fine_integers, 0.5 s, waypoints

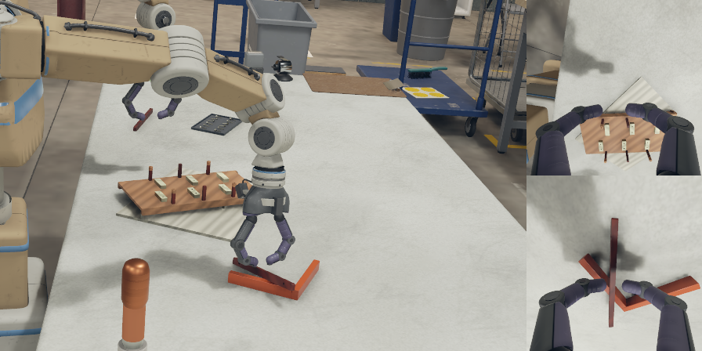R 495 -236 32, -4 -19 -98, 95 31 -9, 20, tips 0 -18 130, 0 18 130. L 371 293 131, 1 0 -100, 98 21 1, 29, tips 0 23 130, 0 -23 130. Base. Camera 66 -1554 739, 28 89 -36, 96 -26 9
49547,-23649,3170,17756,24750,-2710,1963,0,-1840,13023,0,1783,13048,37109,29281,13110,19678,24448,64,2934,0,2297,12966,0,-2297,13043,0,0,0

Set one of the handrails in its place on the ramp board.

49411,-23882,1642,17739,24745,-2692,1965,0,-1834,13024,0,1778,13040,37111,29286,13104,19686,24456,73,2936,0,2306,12967,0,-2243,13035,9,3,0
